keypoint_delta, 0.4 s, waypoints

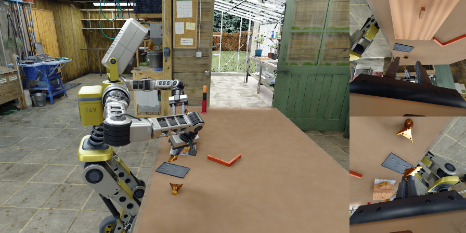R 7 486 937, -31 84 45, -85 -3 -53, 3. L 25 448 1326, 1 70 -71, 97 -19 -17, 42. Base. Camera 646, 0 32 95, 100 0 0

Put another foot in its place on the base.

R499451652537504504540503522 L513525433492409449495422444 B500500500
